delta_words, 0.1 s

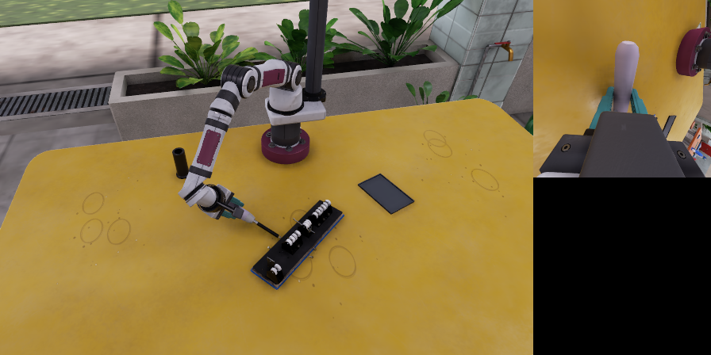R -105 814 747, 31 81 50, 54 -58 61, 29. Camera 860, -2 68 73, 100 2 0

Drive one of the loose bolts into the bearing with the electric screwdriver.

R right 1 tipleft 1 close 29
